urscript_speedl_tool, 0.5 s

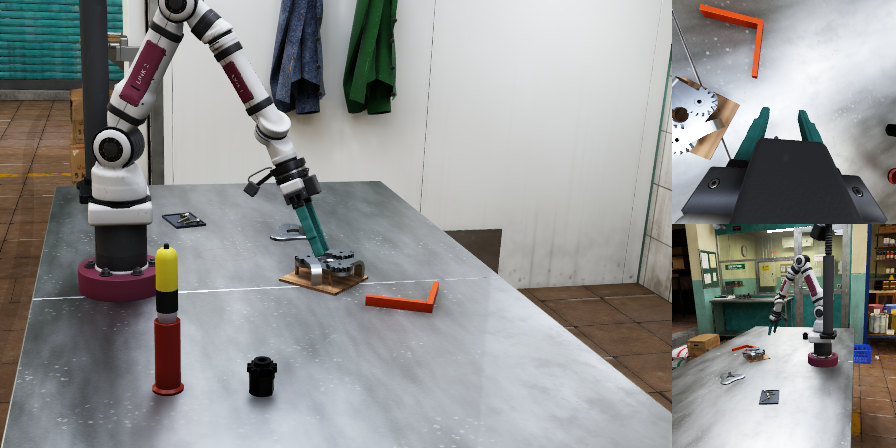R -8 504 1573, 41 89 -20, -18 -14 -97, 42. Camera 1391, 1 28 96, 100 -4 0

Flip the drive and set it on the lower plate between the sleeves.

speedl(in_tool([-0.008, 0.159, 0.016, -0.31, 0.07, 0.52]), a=5)
rq_move(110)
